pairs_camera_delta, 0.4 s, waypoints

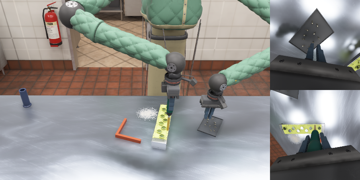R 157 66 1078, 1 83 56, -2 56 -83, 34. L 381 137 1274, -7 82 56, -100 -4 -7, 10. Base. Camera 877, 0 -83 -56

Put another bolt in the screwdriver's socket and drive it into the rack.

R: position x=+0 y=-1 z=-1 grip=-34 | L: position x=+5 y=+8 z=+9 rotation rx=-1.0 ry=+24.7 rz=+12.5
